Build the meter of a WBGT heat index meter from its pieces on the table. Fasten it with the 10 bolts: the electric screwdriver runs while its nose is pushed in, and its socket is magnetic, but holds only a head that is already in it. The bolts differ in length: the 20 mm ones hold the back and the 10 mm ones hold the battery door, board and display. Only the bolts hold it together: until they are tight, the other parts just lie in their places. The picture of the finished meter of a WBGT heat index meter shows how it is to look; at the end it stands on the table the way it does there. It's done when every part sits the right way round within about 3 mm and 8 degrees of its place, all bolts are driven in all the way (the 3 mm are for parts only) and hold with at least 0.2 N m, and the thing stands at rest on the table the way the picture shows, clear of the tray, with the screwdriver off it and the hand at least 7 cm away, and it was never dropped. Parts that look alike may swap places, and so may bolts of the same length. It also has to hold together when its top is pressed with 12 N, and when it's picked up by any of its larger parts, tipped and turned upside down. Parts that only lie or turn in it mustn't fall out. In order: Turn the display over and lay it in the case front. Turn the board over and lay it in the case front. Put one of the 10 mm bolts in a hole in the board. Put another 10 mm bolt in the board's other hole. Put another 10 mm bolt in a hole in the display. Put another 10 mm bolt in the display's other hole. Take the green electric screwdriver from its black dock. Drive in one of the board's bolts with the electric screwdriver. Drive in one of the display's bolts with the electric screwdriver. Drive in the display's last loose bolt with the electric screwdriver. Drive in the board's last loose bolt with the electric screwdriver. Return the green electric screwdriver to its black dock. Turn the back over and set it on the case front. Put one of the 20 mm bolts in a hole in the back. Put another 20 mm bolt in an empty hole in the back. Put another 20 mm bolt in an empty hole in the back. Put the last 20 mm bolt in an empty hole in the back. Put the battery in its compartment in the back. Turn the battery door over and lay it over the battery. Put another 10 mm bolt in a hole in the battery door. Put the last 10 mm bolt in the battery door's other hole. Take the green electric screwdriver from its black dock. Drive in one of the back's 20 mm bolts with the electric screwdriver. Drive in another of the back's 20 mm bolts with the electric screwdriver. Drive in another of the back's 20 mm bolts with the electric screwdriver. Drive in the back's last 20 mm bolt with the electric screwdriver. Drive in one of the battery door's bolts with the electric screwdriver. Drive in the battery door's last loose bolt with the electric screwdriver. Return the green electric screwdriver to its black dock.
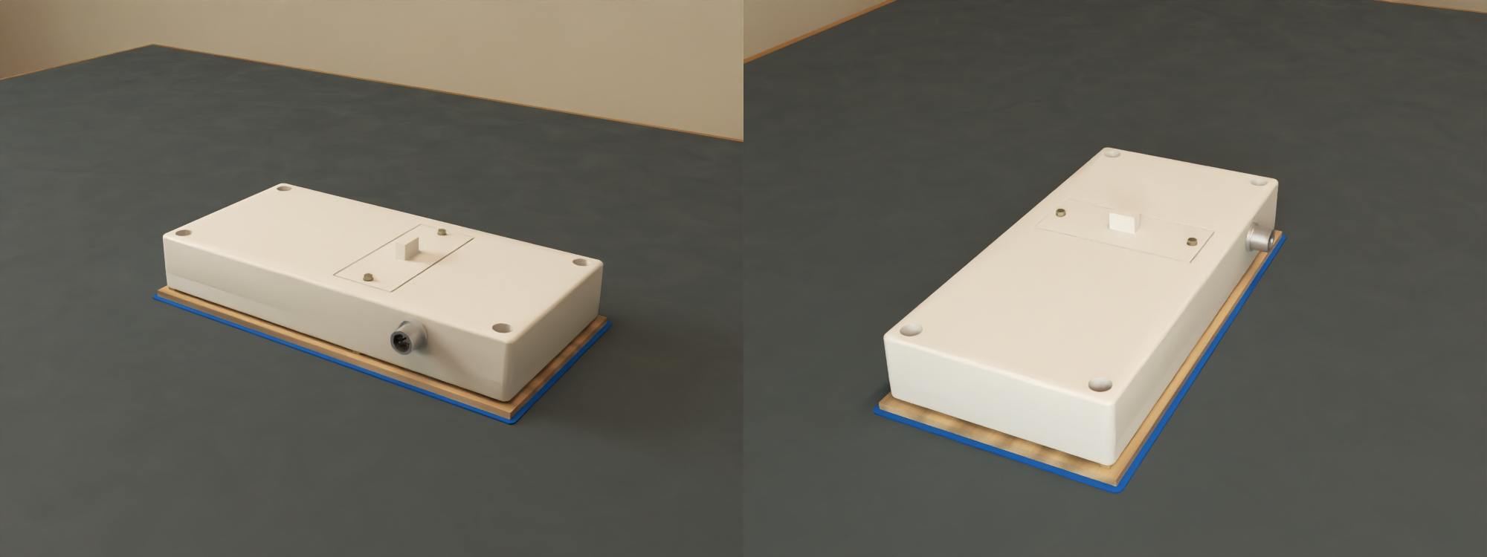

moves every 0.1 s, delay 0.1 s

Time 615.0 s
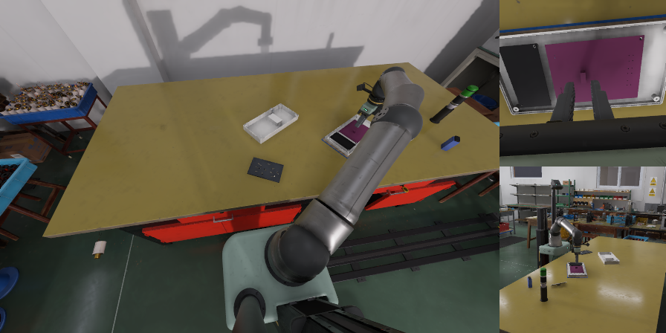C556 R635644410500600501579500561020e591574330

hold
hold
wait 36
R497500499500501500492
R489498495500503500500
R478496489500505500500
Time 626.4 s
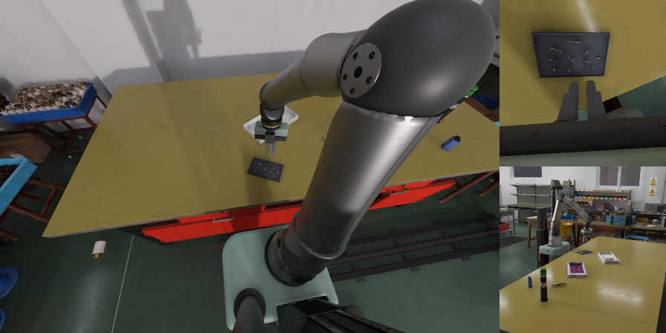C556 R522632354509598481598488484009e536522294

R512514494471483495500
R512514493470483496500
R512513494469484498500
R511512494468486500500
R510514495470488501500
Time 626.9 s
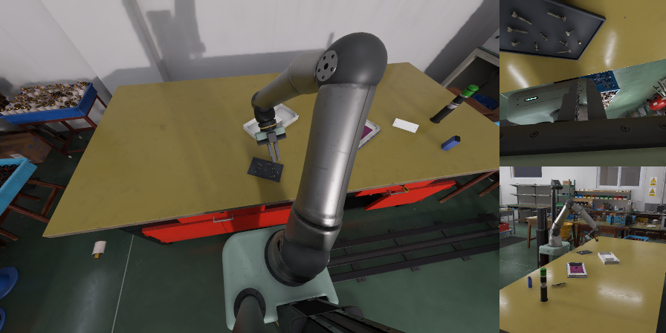C556 R528641350531569434595485529009e541543330

R509521497475491501500e504543540
R506526498482494501500
R503526499491498501500
R500522499
R500518499500500500500
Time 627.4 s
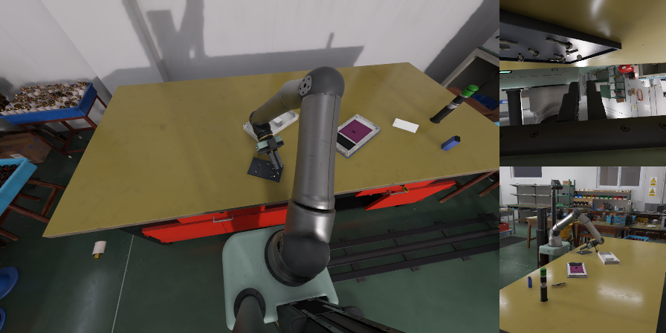C556 R532652349538544419590500543009e542559344

R500512499
R500505500
hold
hold
hold
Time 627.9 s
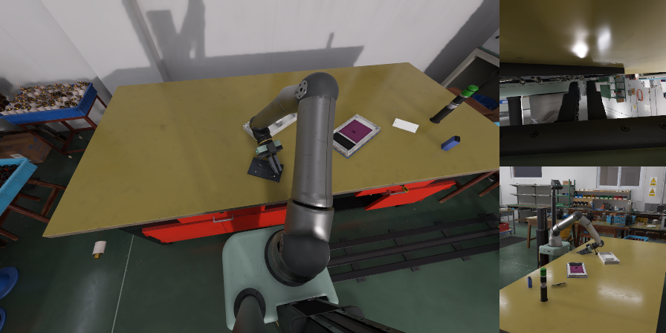C556 R532657349538544419590500543009e542563347

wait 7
R500501500
R500502500
R500502500
R499502500
R499502500
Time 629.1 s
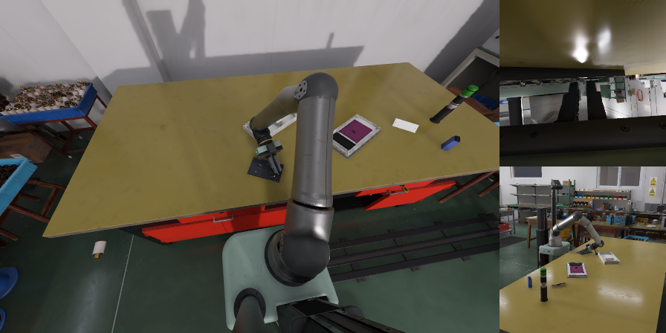C556 R532658349538544419590500543009e542563347

R500502501
R500502501
R500502500
hold
R500502500
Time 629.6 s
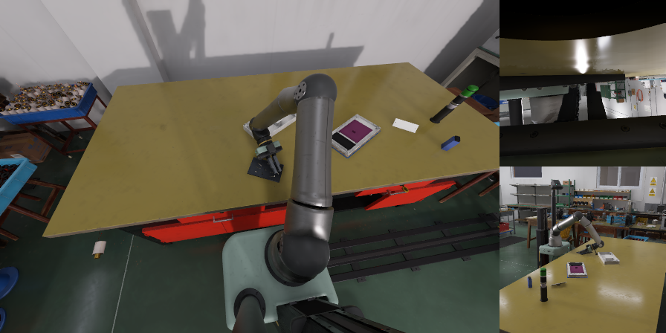C556 R531659349538544419590500543009e541564347

hold
R500503500
R500503500
R500502500
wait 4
Re471491496
hold
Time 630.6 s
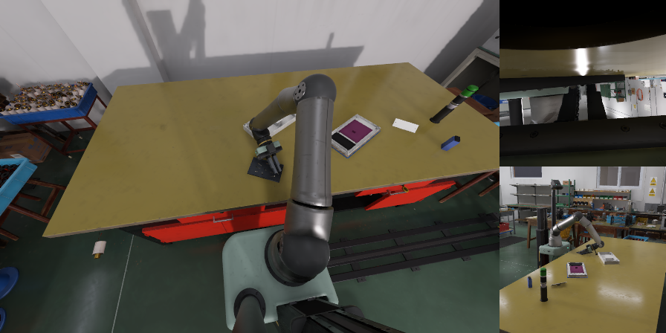C556 R531659349539544419590500543009e541564348

hold
hold
R500502500501500500491
hold
R500501500
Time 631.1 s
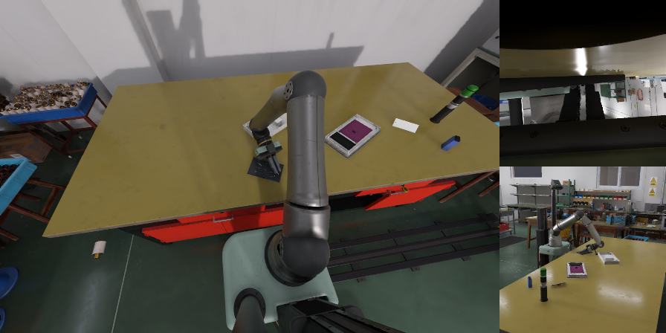C556 R531659349538544419590500543006e534562347

hold
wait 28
R500500500
R500496500
R499490500
R499483501
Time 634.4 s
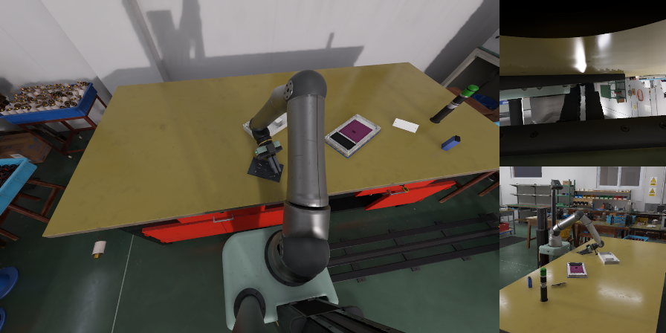C556 R531658349538544419590499543006e534561346

R500478501
R501479500
R500484500
R500492500
hold
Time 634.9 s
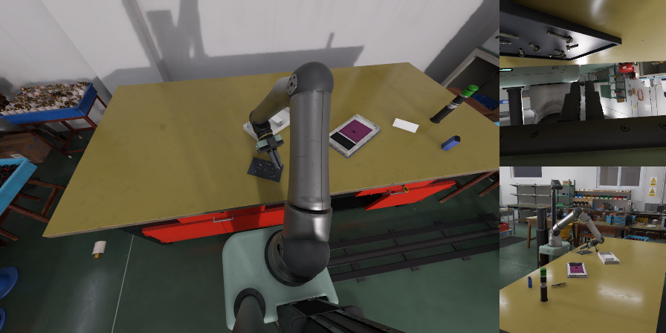C556 R531649349538545419590499543006e534555341

R500500500
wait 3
B500495500
B500484500
B500472500
B500461500
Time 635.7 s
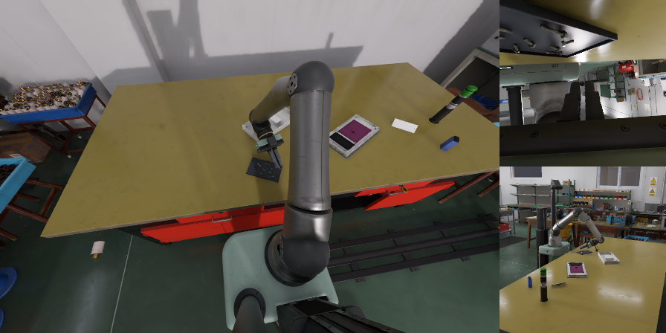C556 R531648349539544419590499543006e534554341

B499452501
B499445501
B500440501
B500437501
B499436501
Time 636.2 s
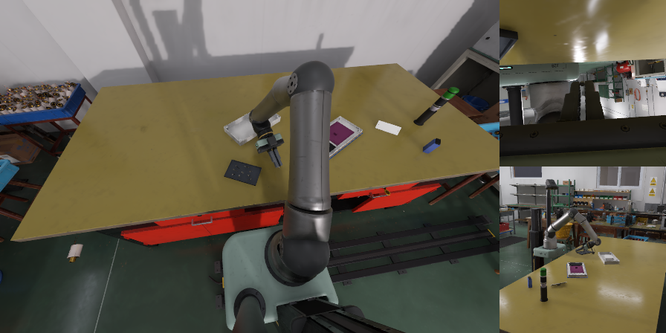C556 R531648349538544419590499543006e534554341

B499437500
B500441500
B500448500
B499456501
B499466501
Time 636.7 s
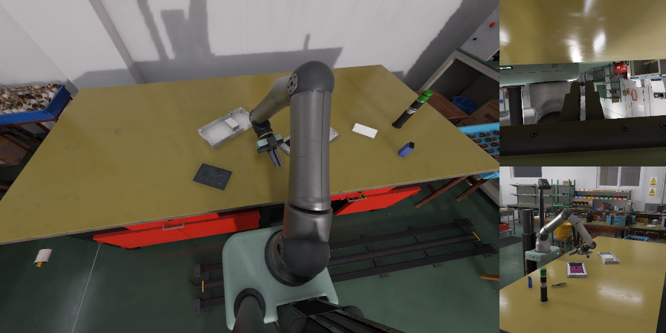C556 R531648349538544419591500543006e534554341

B500477500
B500489500
hold
hold
hold
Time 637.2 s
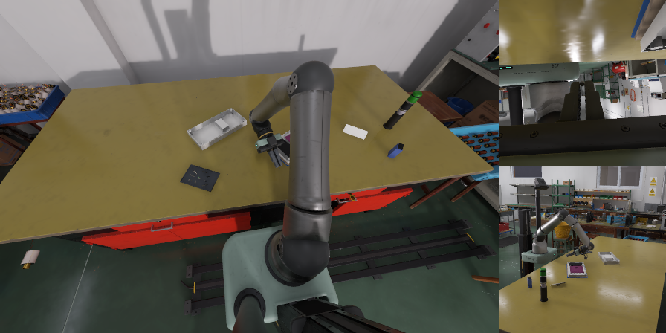C556 R531648349538544419590500543006e534554341

hold
hold
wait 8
R504500506501498505500
R509499514501496512500
R515498524502492520500
